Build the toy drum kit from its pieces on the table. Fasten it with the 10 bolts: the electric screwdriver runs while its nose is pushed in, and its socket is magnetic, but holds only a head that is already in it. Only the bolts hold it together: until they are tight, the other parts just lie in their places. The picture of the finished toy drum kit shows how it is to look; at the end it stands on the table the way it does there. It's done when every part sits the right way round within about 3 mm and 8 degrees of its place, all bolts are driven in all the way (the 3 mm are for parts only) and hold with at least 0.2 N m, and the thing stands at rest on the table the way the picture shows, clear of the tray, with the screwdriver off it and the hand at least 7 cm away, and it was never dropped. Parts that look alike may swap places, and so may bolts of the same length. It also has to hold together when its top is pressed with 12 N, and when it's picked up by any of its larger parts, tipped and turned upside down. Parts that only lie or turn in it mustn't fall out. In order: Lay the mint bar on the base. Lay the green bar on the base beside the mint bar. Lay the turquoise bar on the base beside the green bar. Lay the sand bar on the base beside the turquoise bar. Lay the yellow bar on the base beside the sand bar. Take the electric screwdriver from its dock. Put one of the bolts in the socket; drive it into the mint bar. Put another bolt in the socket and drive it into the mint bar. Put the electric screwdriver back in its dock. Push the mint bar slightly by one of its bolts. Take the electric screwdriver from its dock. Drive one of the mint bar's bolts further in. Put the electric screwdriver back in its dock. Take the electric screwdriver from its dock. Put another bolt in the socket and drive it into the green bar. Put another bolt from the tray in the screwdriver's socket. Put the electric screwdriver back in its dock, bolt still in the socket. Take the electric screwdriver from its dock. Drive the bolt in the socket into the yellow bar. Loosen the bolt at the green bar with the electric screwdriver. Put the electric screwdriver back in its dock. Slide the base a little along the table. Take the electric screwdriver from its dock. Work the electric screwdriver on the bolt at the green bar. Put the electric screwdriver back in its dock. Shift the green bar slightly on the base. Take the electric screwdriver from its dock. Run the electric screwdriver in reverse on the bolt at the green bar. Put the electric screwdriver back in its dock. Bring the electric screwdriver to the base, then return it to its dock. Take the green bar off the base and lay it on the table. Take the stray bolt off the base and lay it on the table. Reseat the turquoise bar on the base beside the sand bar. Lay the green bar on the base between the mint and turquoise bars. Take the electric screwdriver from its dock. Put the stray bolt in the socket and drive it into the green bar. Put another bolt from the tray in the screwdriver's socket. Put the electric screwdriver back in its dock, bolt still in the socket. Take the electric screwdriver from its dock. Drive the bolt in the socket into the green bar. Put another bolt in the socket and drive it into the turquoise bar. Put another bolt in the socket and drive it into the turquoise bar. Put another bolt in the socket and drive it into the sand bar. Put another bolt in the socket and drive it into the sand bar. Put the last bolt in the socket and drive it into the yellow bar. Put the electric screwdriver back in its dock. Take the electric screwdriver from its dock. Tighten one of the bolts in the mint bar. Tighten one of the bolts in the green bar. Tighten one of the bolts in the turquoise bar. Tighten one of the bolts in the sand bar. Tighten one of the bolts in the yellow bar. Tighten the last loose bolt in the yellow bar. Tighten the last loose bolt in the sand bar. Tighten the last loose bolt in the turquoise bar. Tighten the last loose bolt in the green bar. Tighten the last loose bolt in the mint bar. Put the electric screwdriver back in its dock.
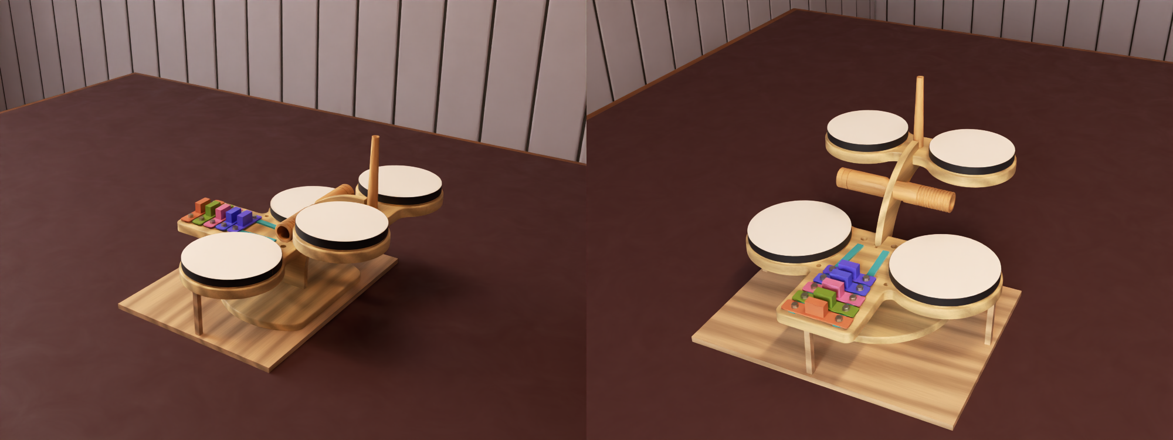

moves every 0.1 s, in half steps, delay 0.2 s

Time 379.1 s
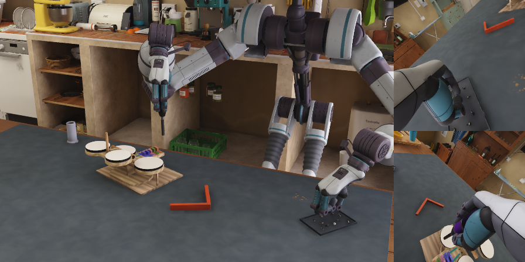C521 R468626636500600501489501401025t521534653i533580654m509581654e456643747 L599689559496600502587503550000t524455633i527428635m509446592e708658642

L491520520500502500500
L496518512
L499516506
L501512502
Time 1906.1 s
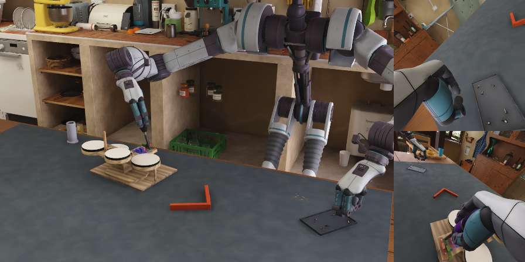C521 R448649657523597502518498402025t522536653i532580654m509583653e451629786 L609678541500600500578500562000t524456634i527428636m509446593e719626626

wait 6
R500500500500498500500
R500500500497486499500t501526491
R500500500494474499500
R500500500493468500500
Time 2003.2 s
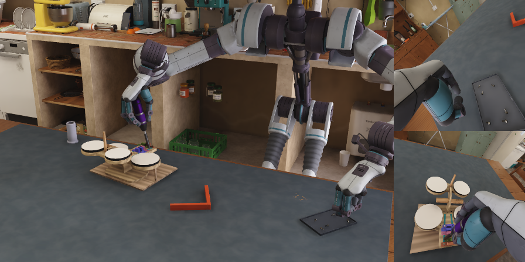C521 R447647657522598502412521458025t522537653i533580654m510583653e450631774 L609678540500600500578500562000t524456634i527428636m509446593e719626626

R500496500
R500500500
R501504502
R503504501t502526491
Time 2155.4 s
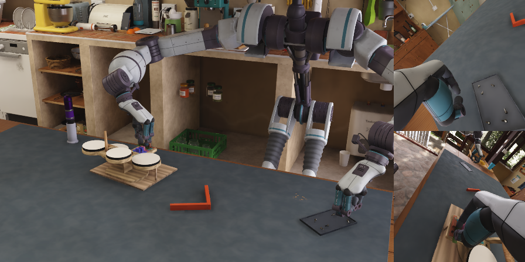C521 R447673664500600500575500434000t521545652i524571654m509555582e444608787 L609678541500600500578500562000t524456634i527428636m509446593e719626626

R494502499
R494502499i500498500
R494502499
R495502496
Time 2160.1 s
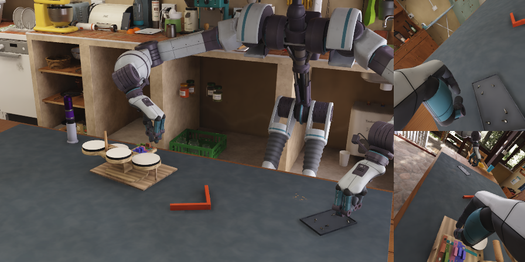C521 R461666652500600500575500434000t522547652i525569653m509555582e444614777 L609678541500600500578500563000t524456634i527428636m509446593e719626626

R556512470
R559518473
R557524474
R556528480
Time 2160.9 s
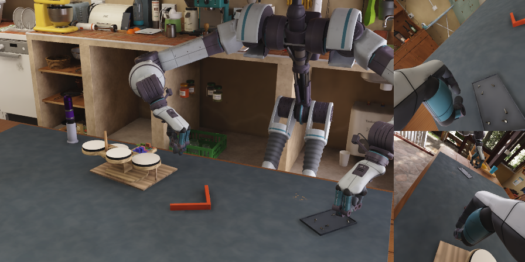C521 R484674641500600500575500434000t522547652i525569653m509555582e446624765 L609678541500600500578500562000t524456634i527428636m509446593e719626626

R548536487
R535538492
R524532492
R513526494
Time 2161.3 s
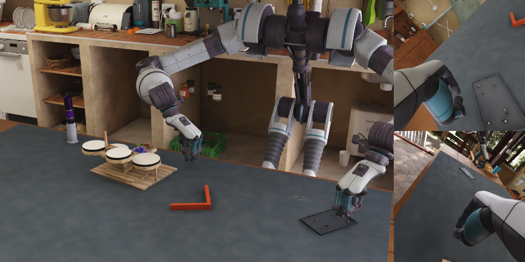C521 R495681638500600500575500434000t522547652i525569653m509555582e448629761 L609678541500600500578500563000t524456634i527428636m509446593e719626626

R508522497
R504516500
R502512499
hold
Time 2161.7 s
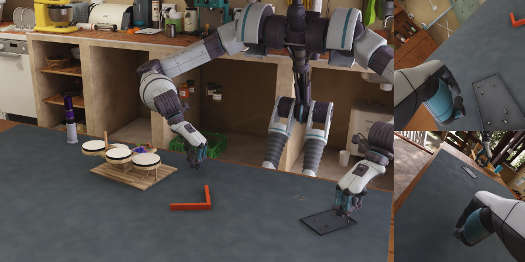C521 R497686637500600500575500434000t522547652i525569653m509555582e449632761 L609678541500600500578500562000t524456634i527428636m509446593e719626626

hold
hold
hold
hold
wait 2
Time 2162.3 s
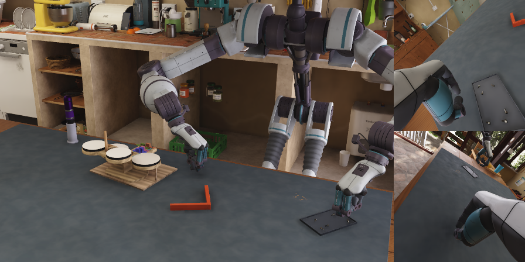C521 R497687637500600500575500434000t522547652i525569653m509555582e449632761 L609678541500600500578500563000t524456634i527428636m509446593e719626626

hold
R502502499
R502506499
R501512502
R501516502
R501514502
R500510500
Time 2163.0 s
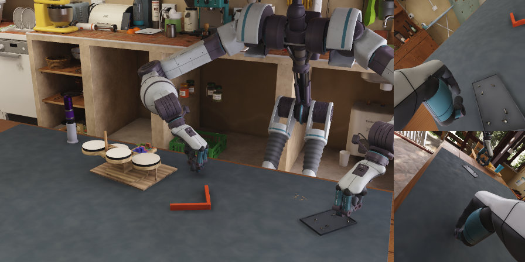C521 R498689637500600500575500434000t522547652i525569653m509555582e450633761 L609678541500600500578500562000t524456634i527428636m509446593e719626626

hold
R500502500
hold
hold
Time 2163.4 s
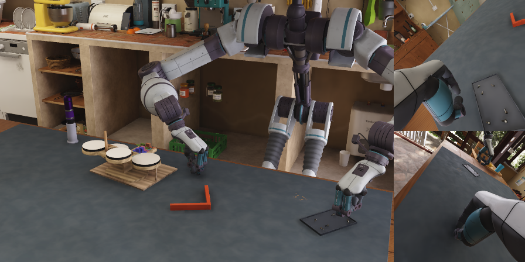C521 R498690637500600500575500434000t522547652i525569653m509555582e450633761 L609678541500600500578500562000t524456634i527428636m509446593e719626626

hold
hold
hold
hold
R500502500
R500504500
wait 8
R500502500
hold
R500502500
hold
hold
hold
hold
hold
hold
hold
Rm500500501
Rt499496501i499504501m500499504
Rt499490501i498510501m500500507
Rt499487501i498512501m500500508
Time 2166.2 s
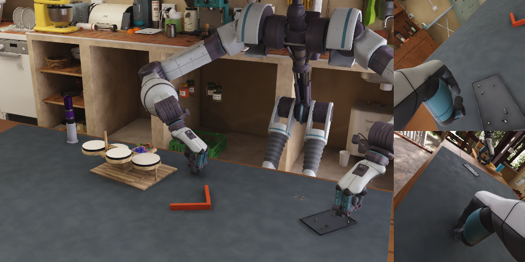C521 R498691637500600500575500434000t522547652i525569653m509555582e450634761 L609678541500600500578500562000t524456634i527428636m509446593e719626626

Rt500488501i499511501m500500507
Rt500491501i499508501
Rt500494501i499507501
hold
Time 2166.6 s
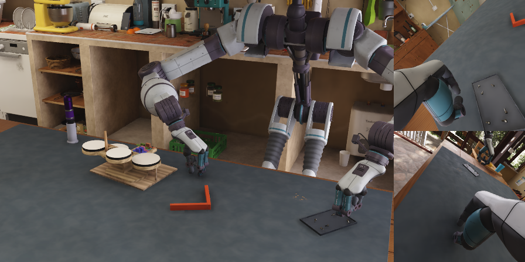C521 R498691637500600500575500434011t521536653i523580654m509555592e450634761 L609678541500600500578500562000t524456634i527428636m509446593e719626626

Ri499504501
R500502500t500502500i500501500
R502500499t501507499i501495499m500500497
Rm500499496
R499498498t500505499m500500496
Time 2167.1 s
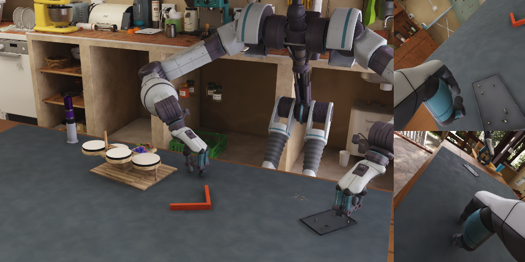C521 R498691637500600500575500434015t521534653i523583655m509555593e450634761 L609678541500600500578500562000t524456634i527428636m509446593e719626626

Rt499497501i499502501m500500503
Rm500500503
R500498500
R500494500t500498500m500500501
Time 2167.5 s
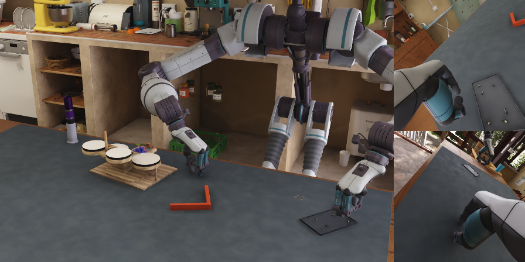C521 R498690637500600500575500434009t521538653i523580655m509554591e450633760 L609678541500600500578500562000t524456634i527428636m509446593e719626626

R500484500
R499476498
R495468492
R491464485
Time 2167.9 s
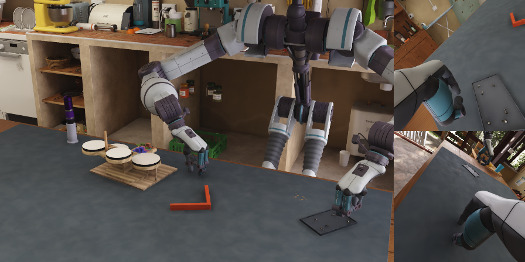C521 R498687637500600500575500434013t521535653i523581655m509554592e450633760 L609678541500600500578500562000t524456634i527428636m509446593e719626626

R486466481
R486472481e495488480
R489480483
R494490490
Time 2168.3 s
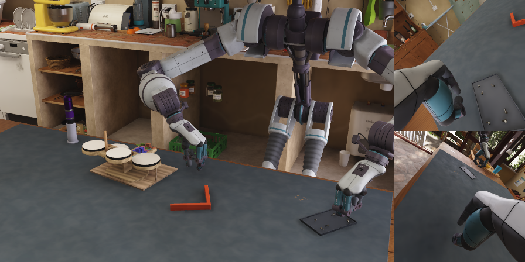C521 R495681634500600500575500434013t521535653i523581655m509554592e449631757 L609678541500600500578500563000t524456634i527428636m509446593e719626626

R497496495
hold
hold
hold
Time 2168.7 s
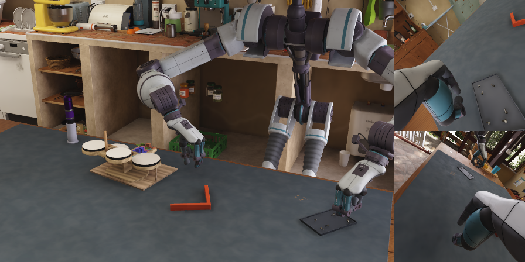C521 R494679632500600500575500434013t521535653i523581655m509554592e449630756 L609678541500600500578500562000t524456634i527428636m509446593e719626626

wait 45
Rt500494501i501507501m499501503
Rt500481503i502521503m498508530
Rt500464501i505535501m498537554
Rt501462498i509537498m498564553
Ri507524497m501557529
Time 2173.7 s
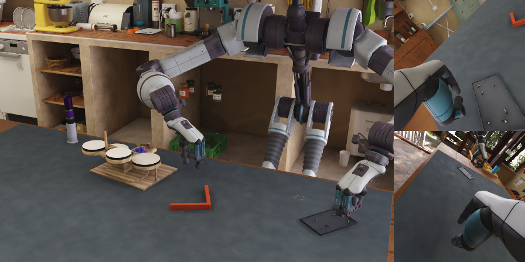C521 R494679632500600500575500434035t521522656i524597658m509557613e449630756 L609678541500600500578500562000t524456634i527428636m509446593e719626626

Rt500485496i505513497m504533506
Rm503518499
hold
Rt500499500i501501500m500507500
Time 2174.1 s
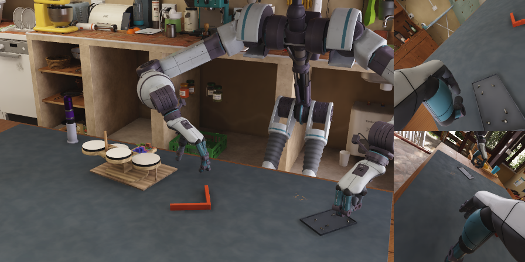C521 R494679632500600500575500434116t522488652i533628654m508621655e449630756 L609678541500600500578500562000t524456634i527428636m509446593e719626626

hold
hold
hold
hold
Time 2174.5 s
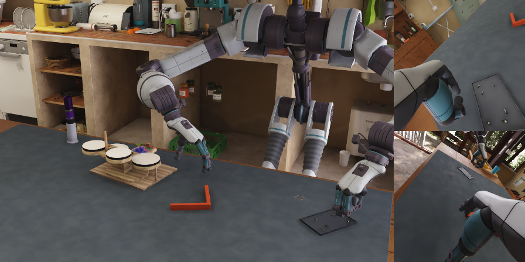C521 R494679632500600500575500434119t521486652i534630654m509630654e449630756 L609678541500600500578500562000t524456634i527428636m509446593e719626626

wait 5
Re511522498
Re524546497
Re530560495
Re534560493
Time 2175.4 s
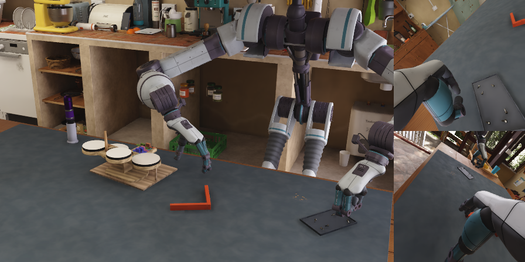C521 R494679632500600500575500434119t522486652i534630654m509630654e451635756 L609678541500600500578500562000t524456634i527428636m509446593e719626626

Re537562491
Re549574488
Re553576486
Re548562482
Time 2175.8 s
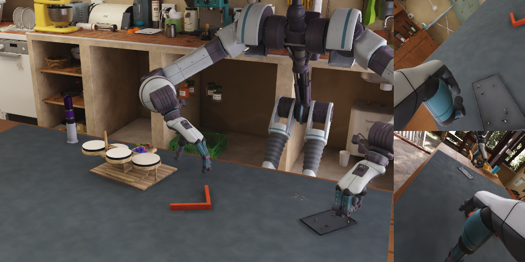C521 R494679632501600500575499434119t522487652i534630654m509630654e458647755 L609678541500600500578500563000t524456634i527428636m509446593e719626626

Re551562480
Re566574473
Re567572472
Re538538478
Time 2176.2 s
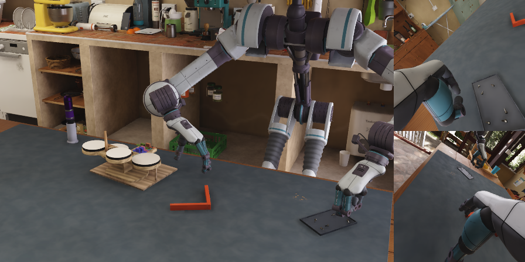C521 R494679632501600499575499434119t522487652i534630654m509630654e469661752 L609678541500600500578500563000t524456634i527428636m509446593e719626626

hold
hold
hold
hold
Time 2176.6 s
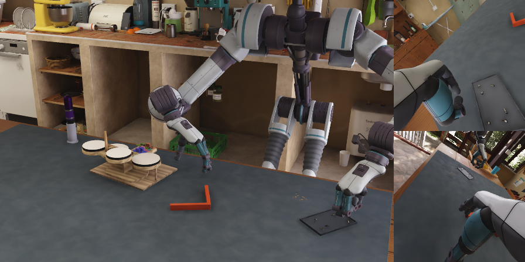C521 R494679632500600500575499434119t522487652i534630654m509630654e474666749 L609678541500600500578500562000t524456634i527428636m509446593e719626626

hold
Rt500501500i500497501m500499500
R497492502t500504501i500493501m500496500
R493482504500504500500t500507501i500490501m500492500
R486462508500508500500t500509501i500490500m500490500
R482442513500512500500t500510500i500491499m500489500
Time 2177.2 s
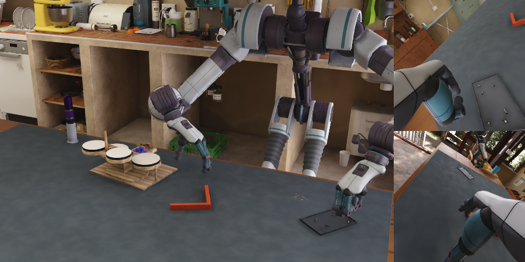C521 R494678632500600500575500434116t522489653i534624655m509628654e473665750 L609678541500600500578500563000t524456634i527428636m509446593e719626626

R476422518500516500500t499510500i500490500m500490500
R472414520502518499500t499510500i500495500m500490500
R468406520502518499500t500505500i500495500m500495500e475470497
R469404522500518500500t500505500i500496500m500495500
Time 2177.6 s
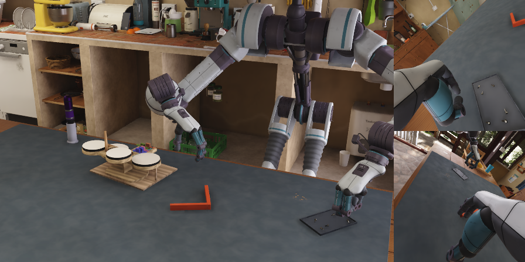C521 R489663635500600500567500426087t521504653i534610655m509612654e468660751 L609678541500600500578500562000t524456634i527428636m509446593e719626626

R470404523500518500500t501500500i500499500m501500500
R470408523500518500500t500504500i500499500m500497500
R465418527502520499500t500505500i500498500m500497500
R453432531502524499500t500505500e478470514
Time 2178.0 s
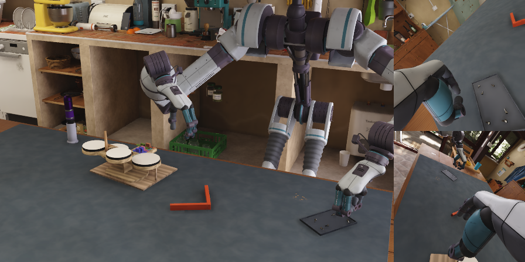C521 R482643640500600499557500418081t522507653i534608655m509609654e463653751 L609678541500600500578500563000t524456634i527428636m509446593e719626626

R439452538500530500500t500499500i500499500m500499500
R425470546500534500500t500499500
R414484556501538502500
R409492559501538502500e492488574
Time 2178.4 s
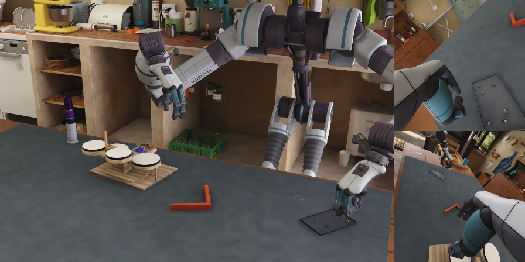C521 R472632647500600500541499409075t522510653i534606655m509606654e458647758 L609678540500600500578500562000t524456634i527428636m509446593e719626626

R409498559500538500500
R410502556500540500500
R411502558501540502500e503494562
R412504559501540502500
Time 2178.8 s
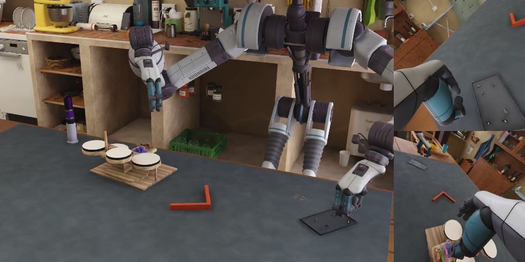C521 R454630659501600499514499401075t522510653i534606655m509606654e457645773 L609678541500600500578500562000t524456634i527428636m509446593e719626626

R412504559501540502500
R411502558501540502500
R408500557501538502500e508498535
R409500559501538502500
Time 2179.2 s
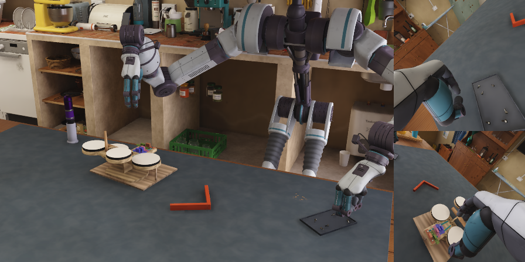C521 R433631673501600499482500402075t522510653i534606655m509606654e459645785 L609678541500600500578500562000t524456634i527428636m509446593e719626626

R409500559503540501500
R407502558503540501500
R408502560501540502500
R411502562501540502500
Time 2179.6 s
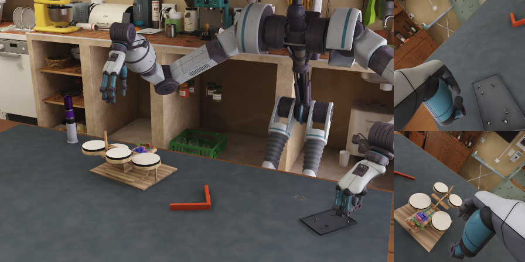C521 R413631685501600500455500411075t522510653i534606655m509606654e460644791 L609678541500600500578500562000t524456634i527428636m509446593e719626626

R415502560502538503500e504500514
R416500554502536503500
R417500552501538502500
R413498557501540502500
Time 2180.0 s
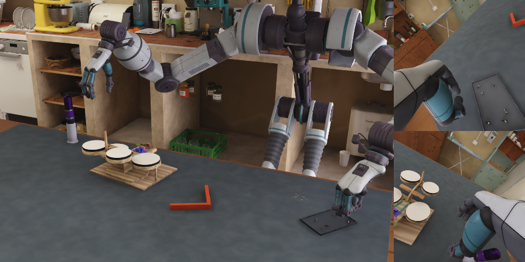C521 R397631696501600499434500424075t522510653i534606655m509606654e461643794 L609678541500600500578500562000t524456634i527428636m509446593e719626626

R411502558501540502500
R410504556501540502500
R417502549502536503500
R428502543502532503500
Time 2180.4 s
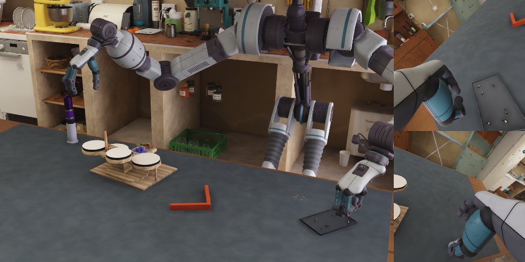C521 R379631708501600499416501446075t522510653i534606655m509606654e459640795 L609678541500600500578500562000t524456634i527428636m509446593e719626626

R446502531501524502500
R464502522501514502500
R483504511501508502500
R493504504
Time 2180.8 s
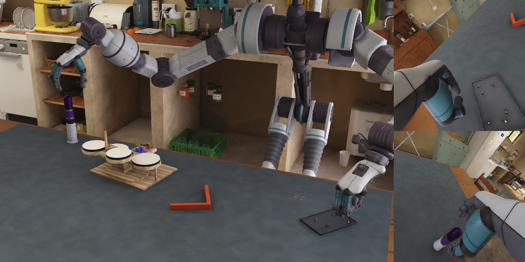C521 R366631716501600499407501464075t522510653i534606655m509606654e457637795 L609678541500600500578500563000t524456634i527428636m509446593e719626626

R500502500
hold
hold
hold
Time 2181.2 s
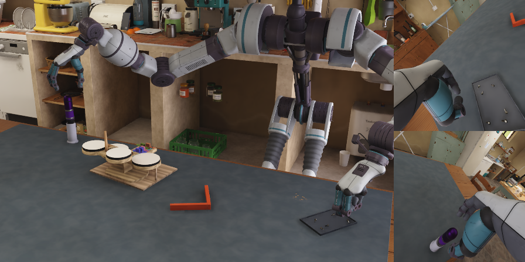C521 R364631717500600499406500467075t522510653i534606655m509606654e457637795 L609678541500600500578500562000t524456634i527428636m509446593e719626626

hold
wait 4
Re497486514
Re495470529
Re494462536
